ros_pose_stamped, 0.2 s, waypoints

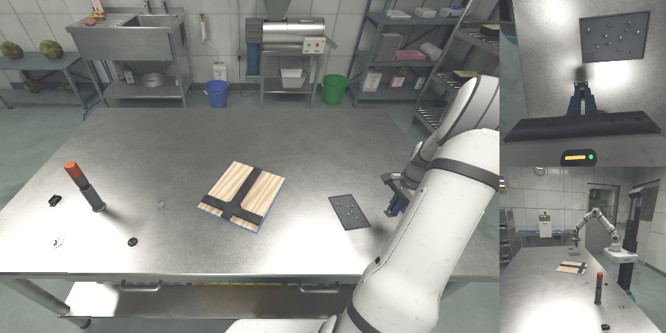R 488 -318 85, -6 5 -100, 98 19 -5, 7. Base. Head 0 43. Camera 6 151 731, 73 0 -69, 1 -100 0
pose: {position: {x: 0.4879, y: -0.3183, z: 0.0852}, orientation: {x: -0.637, y: -0.770, z: 0.001, w: 0.037}}
gripper: {position: 0.0067}
base: {forward: 0.0000, left: 0.0000, turn_left: 0.000}
head: {pan: 0.007, tilt: 0.755}

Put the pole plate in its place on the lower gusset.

pose: {position: {x: 0.5139, y: -0.2751, z: 0.0899}, orientation: {x: -0.596, y: -0.802, z: 0.003, w: 0.043}}
gripper: {position: 0.0000}
